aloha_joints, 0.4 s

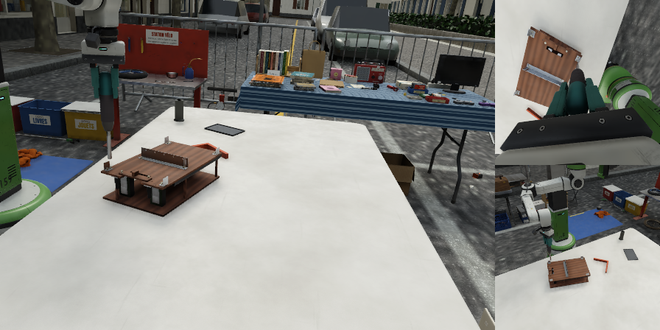R joints 106 85 -97 99 -96 84 62, 592 -374 1042, 0 0 -100, -93 -37 0, 32. Torso joints 544. Base. Camera 1051 -1331 1266, -9 93 -36, 99 13 7
[1.847, 1.484, -1.701, 1.727, -1.679, 1.459, 1.082, 0.34, 0.544, 0.000, 0.000, 0.000]

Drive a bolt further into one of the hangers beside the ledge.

[1.841, 1.482, -1.696, 1.699, -1.681, 1.450, 1.062, 0.00, 0.544, 0.000, 0.000, 0.000]
